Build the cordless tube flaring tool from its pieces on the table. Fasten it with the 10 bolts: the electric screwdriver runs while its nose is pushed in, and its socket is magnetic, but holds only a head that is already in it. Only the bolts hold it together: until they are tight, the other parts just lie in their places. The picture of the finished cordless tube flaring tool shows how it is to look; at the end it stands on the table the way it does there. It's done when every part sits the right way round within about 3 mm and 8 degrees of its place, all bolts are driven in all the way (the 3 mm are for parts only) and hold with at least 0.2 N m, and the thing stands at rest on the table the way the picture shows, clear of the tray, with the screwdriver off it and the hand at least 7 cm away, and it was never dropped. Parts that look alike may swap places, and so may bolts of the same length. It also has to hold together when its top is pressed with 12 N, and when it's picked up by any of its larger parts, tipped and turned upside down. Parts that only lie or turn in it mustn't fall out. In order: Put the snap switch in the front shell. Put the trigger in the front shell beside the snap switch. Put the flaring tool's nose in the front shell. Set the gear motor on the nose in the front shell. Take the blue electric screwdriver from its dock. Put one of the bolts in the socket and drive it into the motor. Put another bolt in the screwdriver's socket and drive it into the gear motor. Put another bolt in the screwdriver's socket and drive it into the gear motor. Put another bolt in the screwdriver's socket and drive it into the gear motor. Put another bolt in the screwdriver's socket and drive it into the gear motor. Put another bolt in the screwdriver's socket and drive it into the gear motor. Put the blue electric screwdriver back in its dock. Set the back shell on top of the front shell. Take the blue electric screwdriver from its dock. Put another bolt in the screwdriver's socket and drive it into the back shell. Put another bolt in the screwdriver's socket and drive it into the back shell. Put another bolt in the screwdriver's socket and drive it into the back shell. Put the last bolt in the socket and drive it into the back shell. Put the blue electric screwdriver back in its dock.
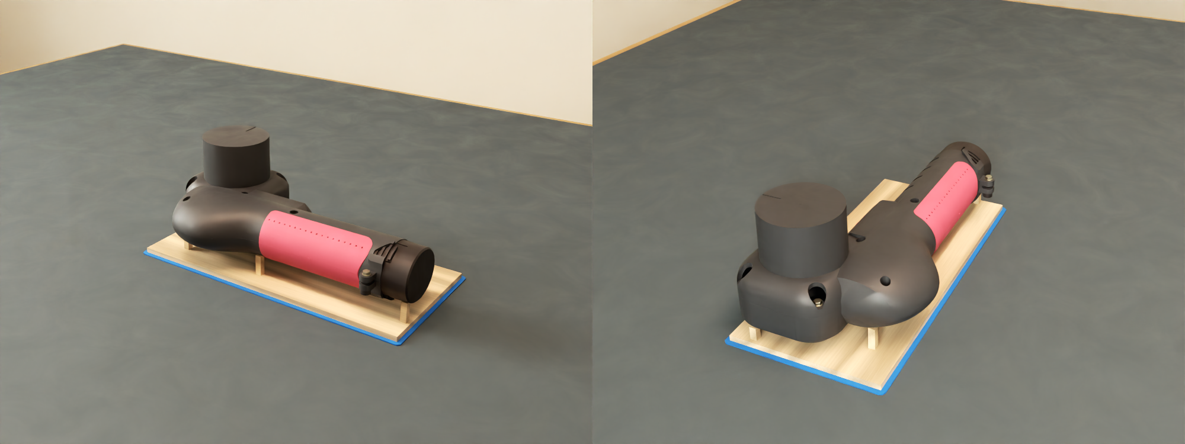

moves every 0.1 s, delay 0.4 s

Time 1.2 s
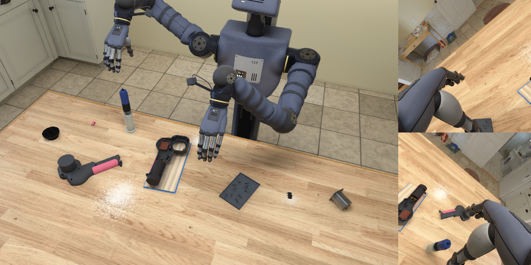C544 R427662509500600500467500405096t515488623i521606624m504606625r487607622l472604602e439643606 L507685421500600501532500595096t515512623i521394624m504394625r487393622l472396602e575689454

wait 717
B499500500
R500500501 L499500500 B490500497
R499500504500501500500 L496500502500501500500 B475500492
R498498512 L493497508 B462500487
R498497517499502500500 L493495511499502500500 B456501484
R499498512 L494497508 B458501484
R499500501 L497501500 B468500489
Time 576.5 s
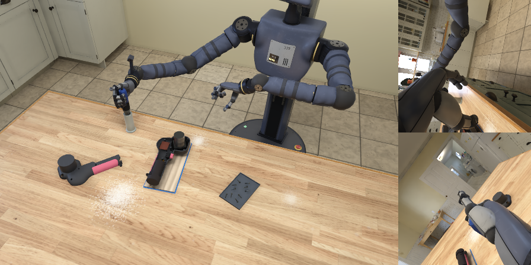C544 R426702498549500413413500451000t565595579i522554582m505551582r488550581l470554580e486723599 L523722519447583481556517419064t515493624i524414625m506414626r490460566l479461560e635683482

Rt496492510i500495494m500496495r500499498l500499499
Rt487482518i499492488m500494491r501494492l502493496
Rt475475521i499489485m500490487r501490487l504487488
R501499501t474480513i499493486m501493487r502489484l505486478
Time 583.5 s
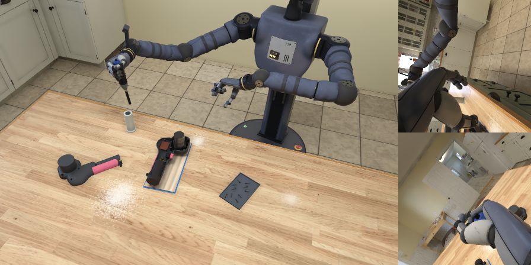C544 R427668497548500413413501452000t537564602i520540570m505538570r491534568l477533568e480704598 L523716519447583481556517419064t515493624i524414625m506414626r490460566l479461560e635678482

R481501540500505500500 L483500520500505500500 B520499449
R487499537501504501500m499506481 L487500519500505500500 B523499443
R495498525501503501500 L493499512500504500500 B524499440
R499498516501502500500 L498499507 B524499439
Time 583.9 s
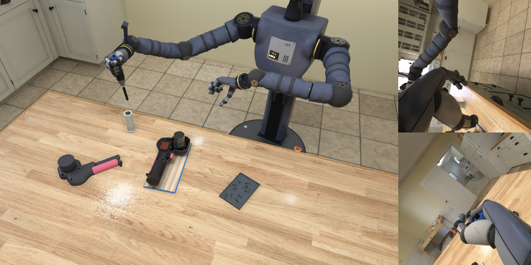C544 R419668508542501409409500458000t537564602i520540570m505537570r491534568l477533568e478705605 L517716523446583485550517415064t515493624i524414625m506414626r490460566l479461560e626679480

R500499508501501500500l501506478 B522499443
R501498497 L501500499 B519499450
R503498483500498500500t497510494 L504499492500498500500 B514500462
R504497470501496500500 L507499484500496500500 B509500477
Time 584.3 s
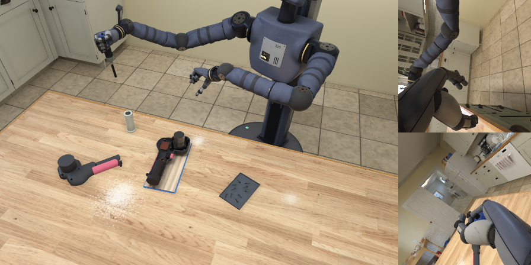C544 R394668554518501402402500482000t537564602i520540570m505537570r490534568l477533568e475707632 L492716544444583500526517405064t515493624i524414625m506414626r490460566l479461560e589681476

R505497458501495500500i499505482m500506481 L510499477500495501500e516494487 B503500490
R505496458501495501500 L510499477500495501500
R505498468501496501500 L508499483500496500500
R502499484501498500500i500505482 L504500492500498500500
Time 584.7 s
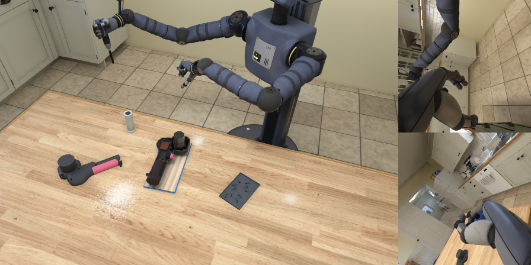C544 R383669581502500400400501498000t537564602i520540570m505537569r490534568l477533568e475707646 L478717556445583508512517402064t515493624i524414625m506414626r490460566l479461560e564680474

R500500495 L500499498500499500500
R500499499 L500499499
R501499498 L502499498
R502498497501499500500
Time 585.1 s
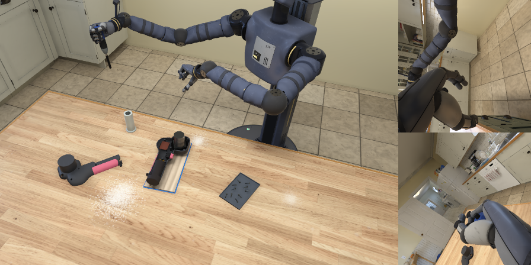C544 R384668567509501400400500491000t537564602i520540569m506537569r490534568l477533568e473704636 L481716548444583505517517403064t515493624i524414625m506414626r490460566l479461560e568679468

R502498497 L502500499
R501499498m499506481 L501500499500499500500
R501499501 L500499501500500500500
L500499501
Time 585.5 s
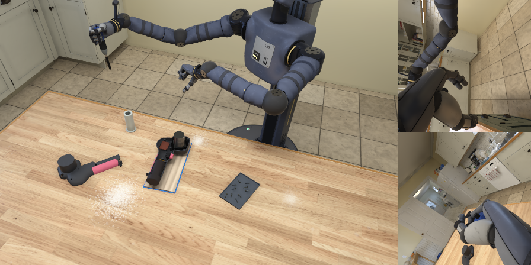C544 R384668566509501400400500491000t537564602i520540569m506537569r490534568l477533568e473704636 L481716547444583504518517403064t515493624i524414625m506414626r490460566l479461560e569679468

R501498498 L501500499500500500500 B506500507
R502499486501498500500 L504500492500498500500 B520500521
R502500466501496500500 L506501481500496500500 B534501538
R503503449501494500500 L507502473501494500500 B541502550
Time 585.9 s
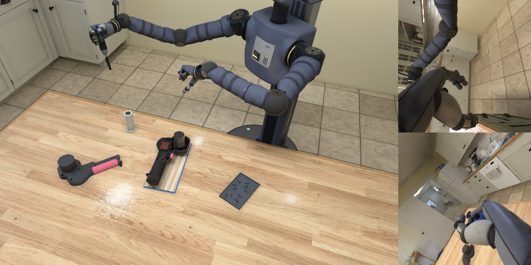C544 R384668565509501400400500491000t537564602i520540569m506537569r490534568l477533568e473704636 L481716547444583504518517403064t515493624i524414625m506414626r490460566l479461560e569679468

R507502454501494500500i501505482 L508502476501495500500 B539502547
R507496485501498500500 L506499492 B528501534
R500493524501503501500 L500496514499502500500 B512501516
R495494549500506501500r500506479 L495496528499505500500
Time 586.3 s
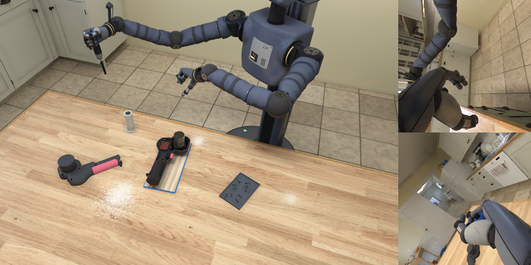C544 R379668537520500402402500480000t537564602i520540569m505537569r490534568l477532568e459702609 L478716529444583497529516406064t515493624i524414625m506414626r490460566l479461560e575678455

R497492555499506501500 L496496531498506501500
R502492541500504501500i499505482 L499496523499504501500
R501496517 L499498508500502501500
hold
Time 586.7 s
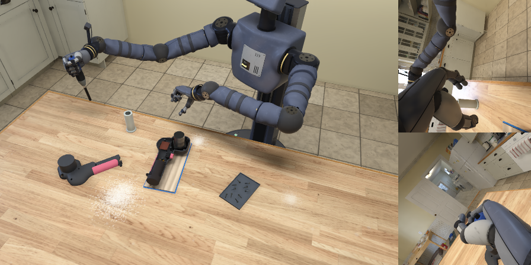C544 R376670507529502404404502471000t537564602i521539569m505537569r490534568l477532567e453704599 L475717509445583494537518409064t515493624i524414625m506414626r490460566l479461560e577678450

R492510488502500499500
hold
Le500496500
hold
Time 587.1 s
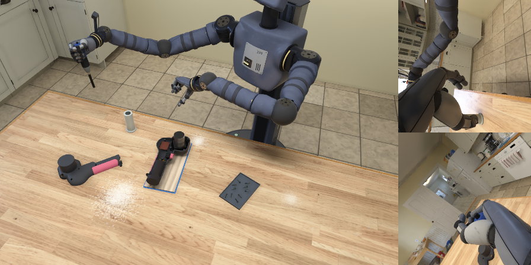C544 R376666525524500403403500476000t537564602i520539569m506537569r491534568l477532567e453704604 L475715520443582496531517406064t515493624i524414625m506414626r490460566l479461560e572680452

R501499499 L501500499 B500500500
Rr499506479
Rt498510494
hold
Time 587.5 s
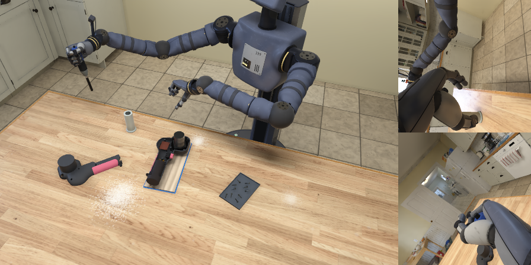C544 R375667523524501403403500476000t537564602i520539569m506537569r491534568l477532567e453703604 L473716518444583496531517407064t515493624i524414625m506414626r490460566l479461560e572679452

hold
hold
hold
Rt497510494
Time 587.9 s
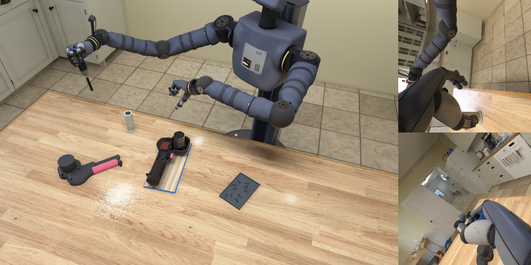C544 R374669522524501403403501476000t537564602i520539569m505537569r491534568l477532567e453703604 L472717517444583496532517407064t515493624i524414625m506414626r490460566l479461560e572679452

hold
hold
hold
R501499500
